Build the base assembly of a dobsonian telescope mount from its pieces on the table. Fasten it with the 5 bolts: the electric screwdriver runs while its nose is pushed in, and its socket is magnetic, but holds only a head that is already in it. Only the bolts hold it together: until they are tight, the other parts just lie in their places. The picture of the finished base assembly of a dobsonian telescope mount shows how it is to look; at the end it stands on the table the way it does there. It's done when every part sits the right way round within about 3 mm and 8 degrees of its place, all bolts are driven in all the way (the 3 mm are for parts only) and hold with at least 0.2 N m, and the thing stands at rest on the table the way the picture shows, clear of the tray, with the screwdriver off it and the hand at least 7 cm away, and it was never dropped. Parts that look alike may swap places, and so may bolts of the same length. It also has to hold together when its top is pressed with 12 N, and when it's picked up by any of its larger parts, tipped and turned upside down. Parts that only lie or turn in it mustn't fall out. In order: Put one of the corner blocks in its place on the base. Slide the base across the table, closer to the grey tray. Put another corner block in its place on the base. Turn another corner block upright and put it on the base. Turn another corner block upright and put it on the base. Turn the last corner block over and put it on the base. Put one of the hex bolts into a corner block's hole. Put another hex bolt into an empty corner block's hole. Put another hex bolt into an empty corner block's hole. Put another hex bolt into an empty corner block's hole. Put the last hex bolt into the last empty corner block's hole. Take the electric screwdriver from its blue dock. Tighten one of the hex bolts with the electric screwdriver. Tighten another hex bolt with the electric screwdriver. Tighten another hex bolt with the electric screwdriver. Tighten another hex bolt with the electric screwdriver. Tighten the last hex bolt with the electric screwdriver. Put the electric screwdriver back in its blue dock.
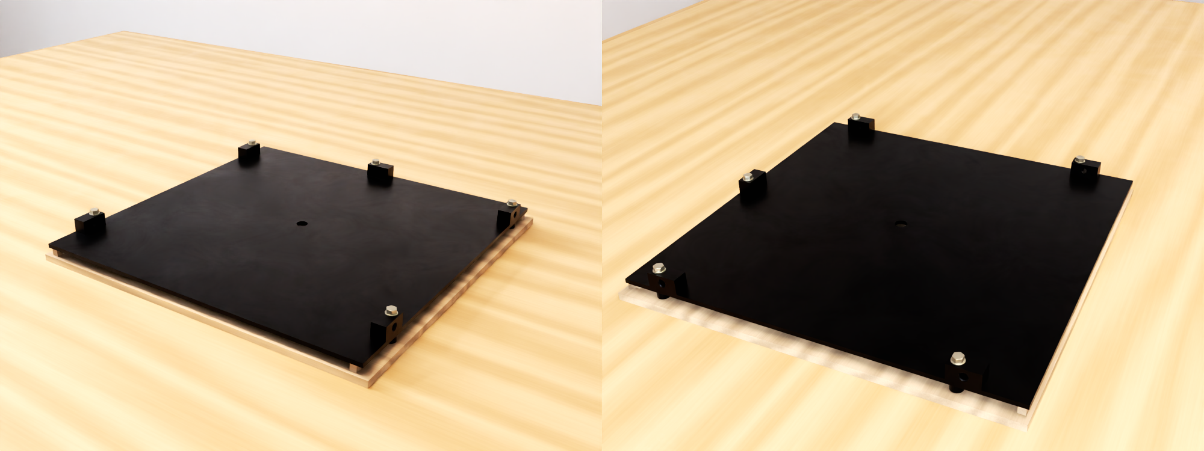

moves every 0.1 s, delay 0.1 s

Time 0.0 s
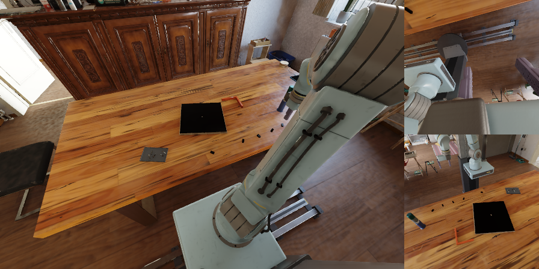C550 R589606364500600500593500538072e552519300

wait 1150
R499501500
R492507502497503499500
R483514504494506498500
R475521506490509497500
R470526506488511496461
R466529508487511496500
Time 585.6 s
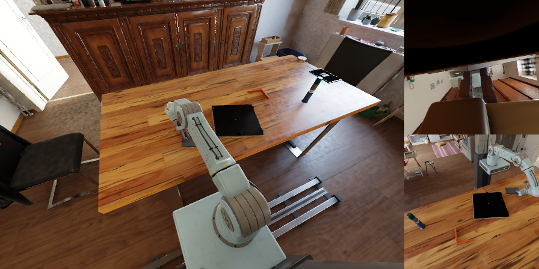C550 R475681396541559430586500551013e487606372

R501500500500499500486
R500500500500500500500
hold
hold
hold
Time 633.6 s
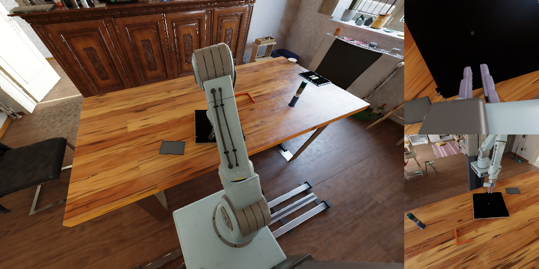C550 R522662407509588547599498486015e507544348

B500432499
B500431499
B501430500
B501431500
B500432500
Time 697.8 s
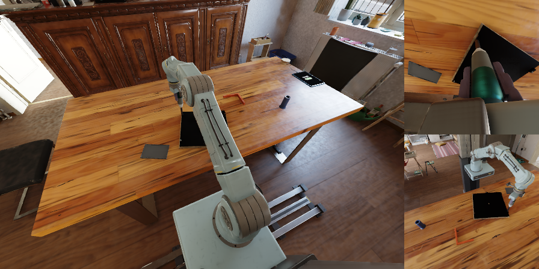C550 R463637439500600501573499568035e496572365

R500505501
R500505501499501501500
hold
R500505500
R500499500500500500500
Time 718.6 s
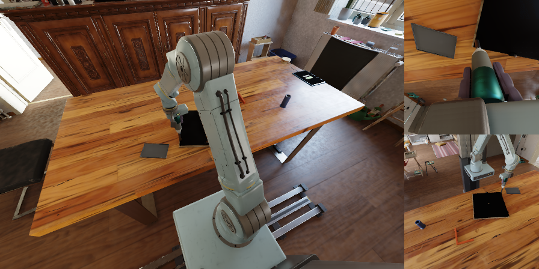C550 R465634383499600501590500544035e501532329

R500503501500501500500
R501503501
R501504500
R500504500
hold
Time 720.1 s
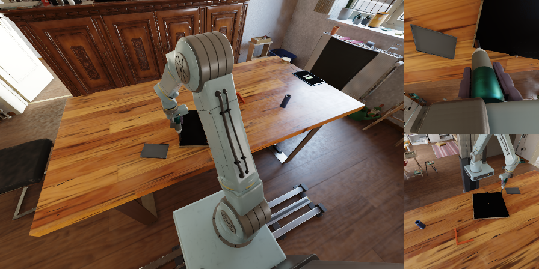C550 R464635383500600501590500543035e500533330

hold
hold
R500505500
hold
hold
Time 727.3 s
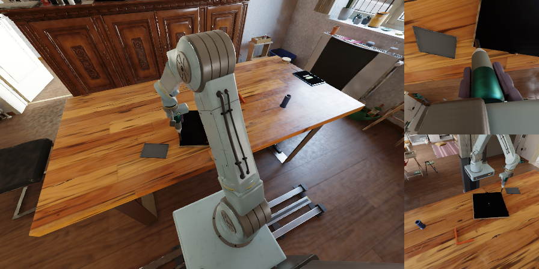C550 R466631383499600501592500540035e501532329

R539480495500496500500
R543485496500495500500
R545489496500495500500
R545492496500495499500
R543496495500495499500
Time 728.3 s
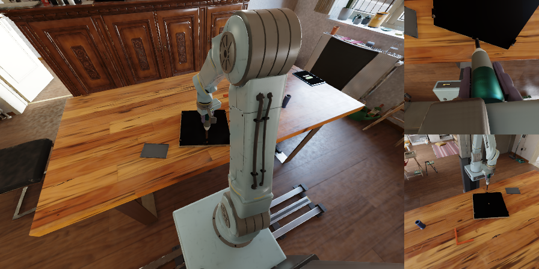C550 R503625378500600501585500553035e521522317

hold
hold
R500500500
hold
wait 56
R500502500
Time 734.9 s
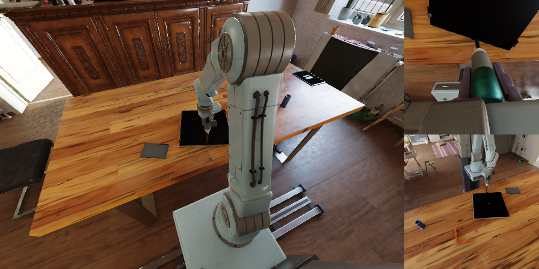C550 R504629378500600501585500553035e520523319

R500502500
hold
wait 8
R501500499
hold
hold
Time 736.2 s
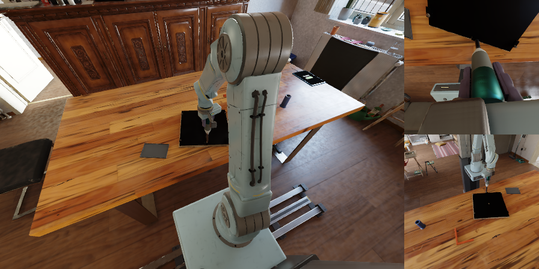C550 R504631378500600501585500553035e520524320

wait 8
R500500500
R500503500e498504499
R500504500
hold
hold
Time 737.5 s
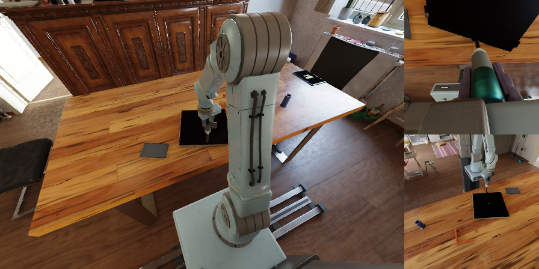C550 R504631378500600501585500553035e520524320

hold
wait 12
R499500500
hold
hold
hold
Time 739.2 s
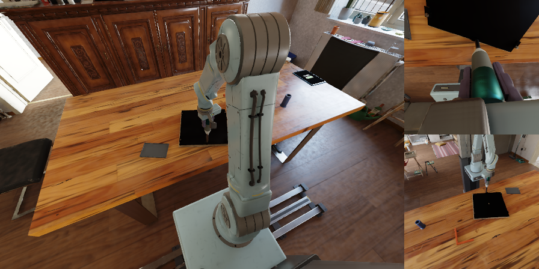C550 R504631378500600501585500553035e520524321

hold
hold
hold
hold
hold
hold
hold
R500500500
hold
R500500500
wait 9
R500501500
R500502500
hold
R500503501
hold
hold
R500502500
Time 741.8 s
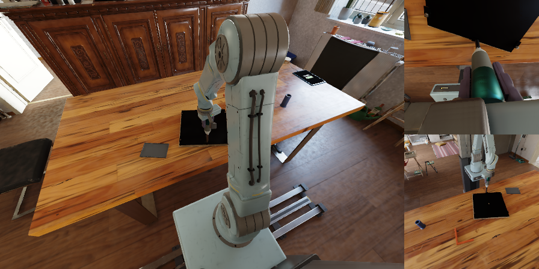C550 R504632378500600501585500553035e519524321

R500503500
hold
hold
hold
R500503500
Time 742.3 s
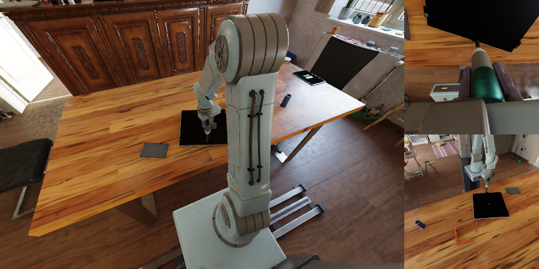C550 R504632378500600501585500553035e519524321

hold
hold
hold
hold
hold
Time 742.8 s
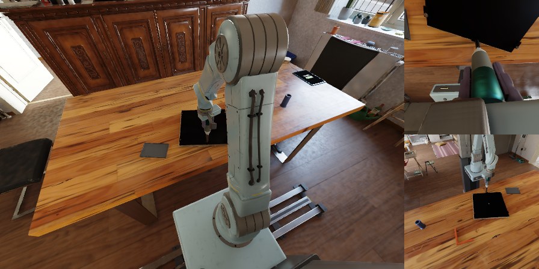C550 R504632378500600501585500553035e519524322

hold
hold
hold
hold
hold
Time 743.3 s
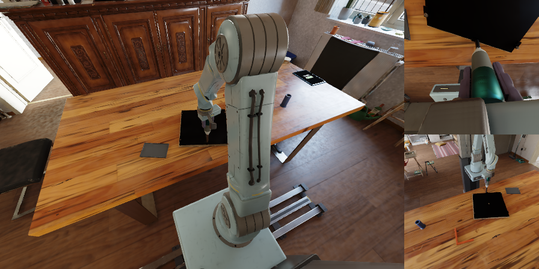C550 R504632378500600501585500553035e519524322

hold
hold
R500503500
hold
hold
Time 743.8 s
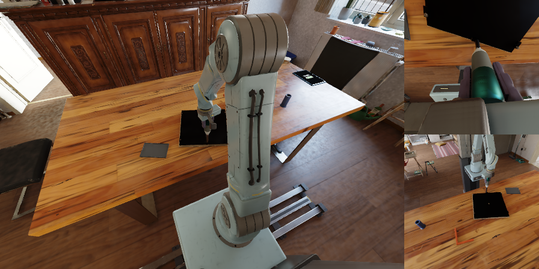C550 R504633378500600501585500553035e519524322

R500503501
hold
R500503500
R500503500
hold
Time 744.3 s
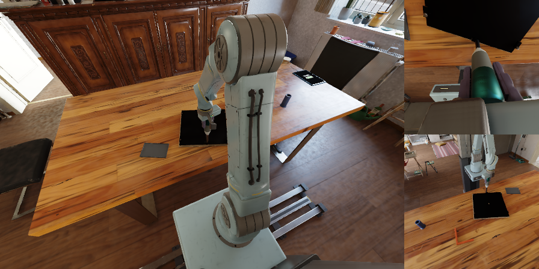C550 R504633378500600501585500553035e519524322

R500503501
R500504500500501500500
hold
hold
hold
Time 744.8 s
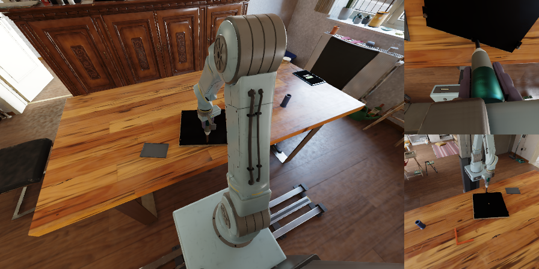C550 R504633378500600501585500552035e519525322

hold
hold
R500504501
hold
hold
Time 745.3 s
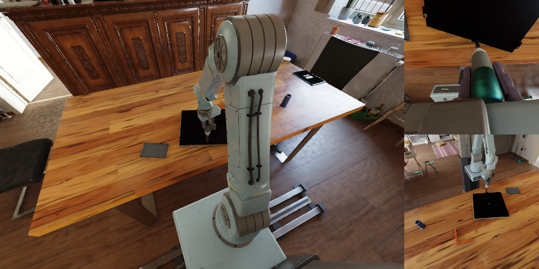C550 R503634378500600501585500552035e519525322

hold
R500503500500501500500
R500504500
hold
hold
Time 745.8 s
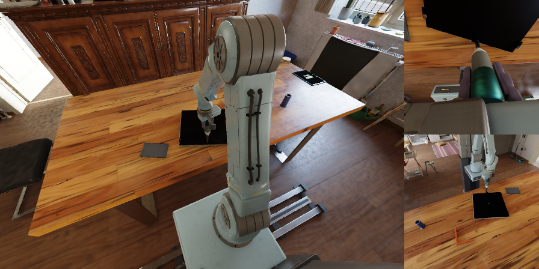C550 R503634378500600501586500551035e519525323

hold
hold
R500504500
hold
R500499500500500500500
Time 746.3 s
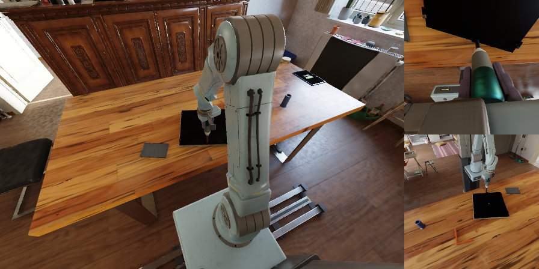C550 R503634378500600501586499552035e519525323

hold
hold
hold
hold
hold
hold
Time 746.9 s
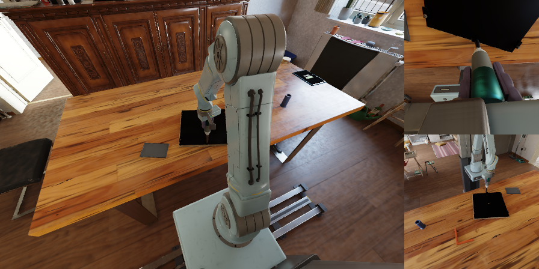C550 R503633378500600501586499552035e519525322

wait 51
R500500500
R500492500
R503484501500501500500
R513479503500507500500
R523480507500512500500
R529485509500515500500
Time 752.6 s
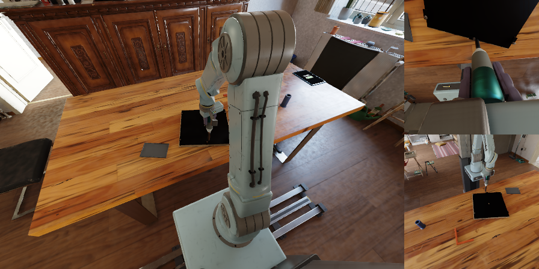C550 R507627379500600501589500546035e520523319

R531489509500517500500
R531493509500517500500
R531494510500517500500
R531496510500516500500
R531497510500516500500
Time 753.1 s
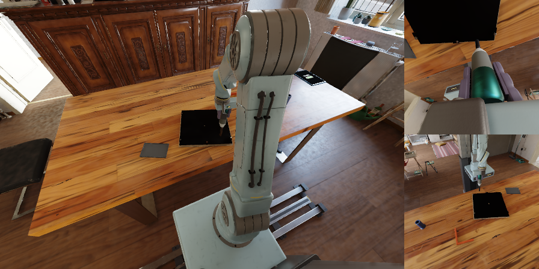C550 R524622384500600500599500517035e525522318

R531499509501516499500
R527501508501515499500
R520504505500511500500
R514506504500507500500
R507504502500504500500
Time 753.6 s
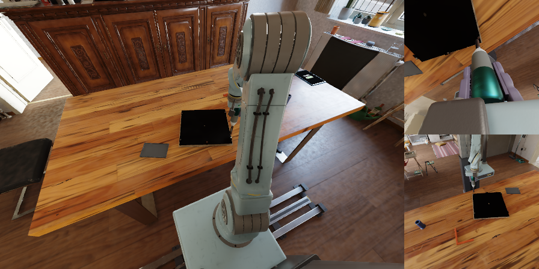C550 R538624388500600501600500491035e528524322

hold
R500499499
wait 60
R500500500
R500503499
R501507499
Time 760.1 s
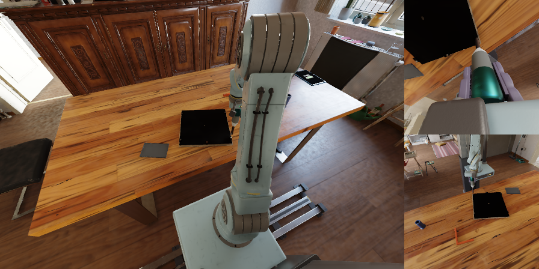C550 R539625388500600501599500489035e529524323

R501508499
R501508499
R500506499
R500503500
R500500500
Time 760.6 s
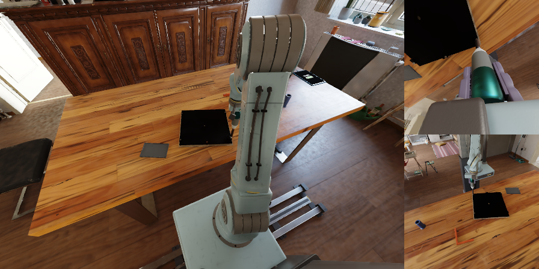C550 R539629387500600501599500489035e529525325

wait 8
R500500499
hold
R500500499
hold
hold
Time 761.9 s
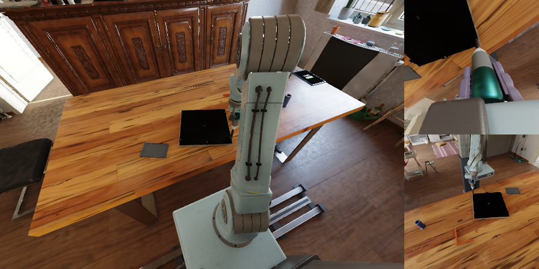C550 R539630387500600501599500489035e529525325

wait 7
R500501500
R500503500e500505500
R500503500
hold
R500499500
hold
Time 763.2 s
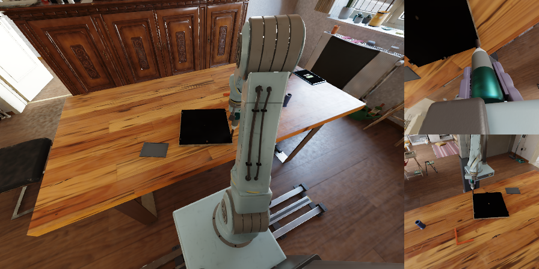C550 R539630387500600501599500489035e529525326

hold
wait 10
R500499501
hold
R500499501
hold
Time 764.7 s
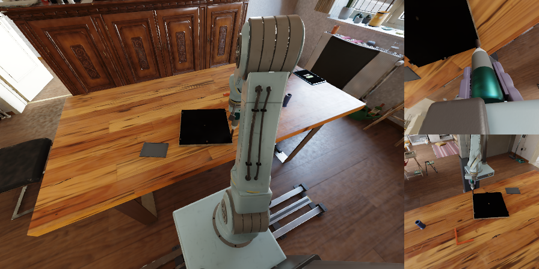C550 R539630387500600501599500489035e529526326

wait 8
R499499500
hold
hold
hold
hold
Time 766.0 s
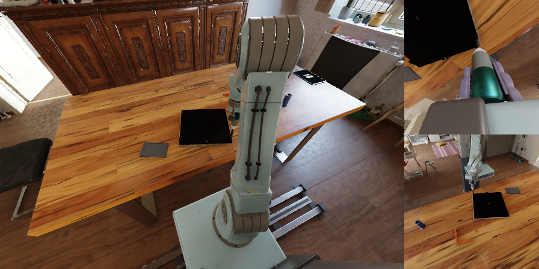C550 R539630388500600501599500489035e529526326

hold
hold
hold
hold
hold
hold
R500500499
R500501499
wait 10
R500501500
R500502500
hold
R500503500
hold
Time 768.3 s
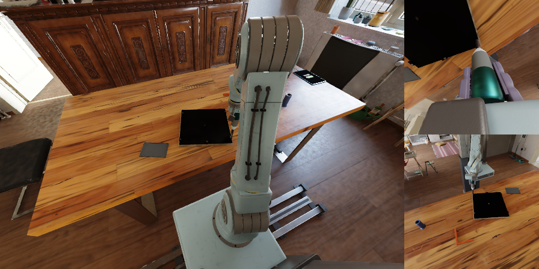C550 R539630388500600501599500489035e529526326

R500503500
hold
R500503500
hold
R500503500
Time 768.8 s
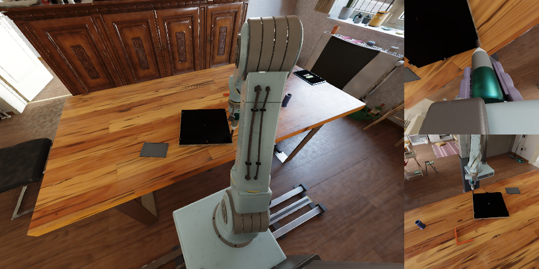C550 R539631388500600501599500489035e529526327

R500503500
hold
R500503500
R500504500
hold
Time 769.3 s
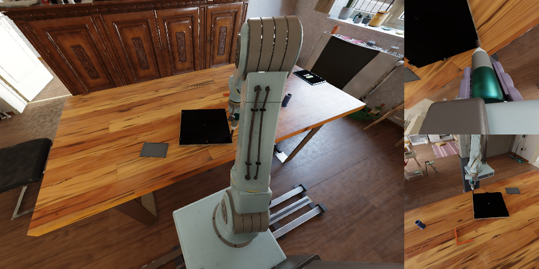C550 R539631388500600501599500489035e529526327

hold
hold
hold
hold
hold
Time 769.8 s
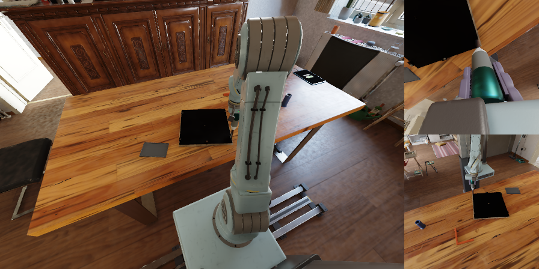C550 R539631388500600501599500489035e529526327

hold
hold
hold
hold
hold
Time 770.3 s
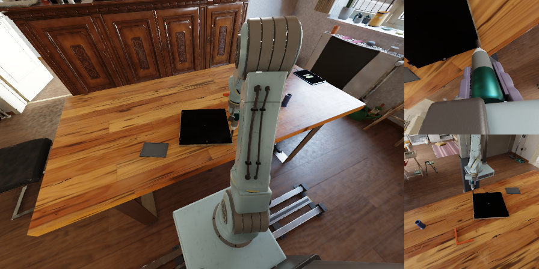C550 R539631388500600501599500489035e529526327

R500503500
R500504500
hold
R500504500
hold
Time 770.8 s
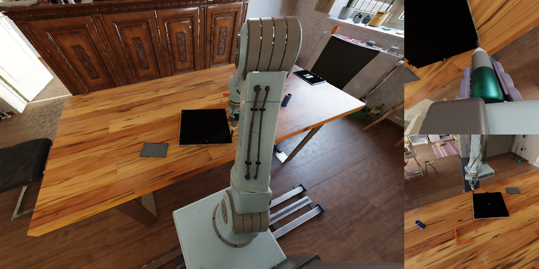C550 R539632388500600501599500489035e529526327

R500504500500501500500
hold
hold
R500504500
hold
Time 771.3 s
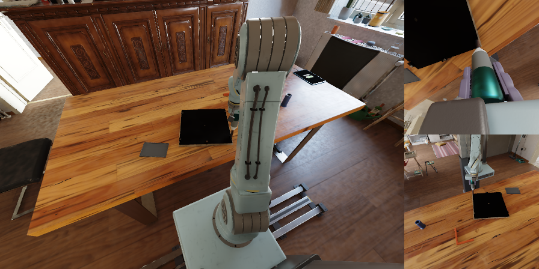C550 R539632388500600501599500488035e529526327

hold
R500504500
hold
hold
R500504500
